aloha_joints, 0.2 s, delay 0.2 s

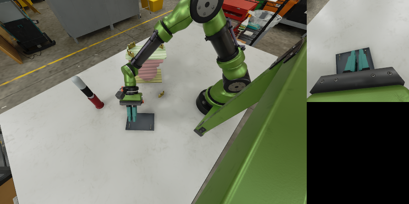R joints -29 40 14 100 27 63 42, 230 392 828, -49 48 -73, 74 67 -5, 11. Camera 28 452 1291, 36 -36 -86, -71 -71 0
[-0.513, 0.690, 0.252, 1.746, 0.466, 1.106, 0.738, 0.12]

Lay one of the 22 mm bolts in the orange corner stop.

[-0.506, 0.898, 0.322, 1.571, 0.461, 1.164, 0.596, 0.12]
